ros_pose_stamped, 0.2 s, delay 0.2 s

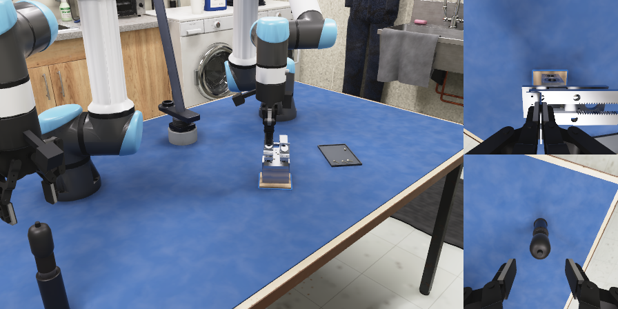R 500 -631 249, 0 0 -100, 26 -97 0, 62. L 420 -12 151, -1 -1 -100, -68 73 0, 2. Camera 1119 -760 592, -68 59 -44, 67 75 -1
right_pose: {position: {x: 0.5002, y: -0.6307, z: 0.2486}, orientation: {x: 0.992, y: 0.130, z: 0.000, w: 0.002}}
right_gripper: {position: 0.0620}
left_pose: {position: {x: 0.4197, y: -0.0125, z: 0.1513}, orientation: {x: 0.366, y: -0.930, z: 0.002, w: 0.004}}
left_gripper: {position: 0.0017}

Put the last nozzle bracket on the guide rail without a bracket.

right_pose: {position: {x: 0.5001, y: -0.6309, z: 0.2487}, orientation: {x: 0.992, y: 0.130, z: 0.000, w: 0.002}}
left_pose: {position: {x: 0.4197, y: -0.0112, z: 0.1484}, orientation: {x: 0.367, y: -0.930, z: 0.004, w: 0.005}}
left_gripper: {position: 0.0000}
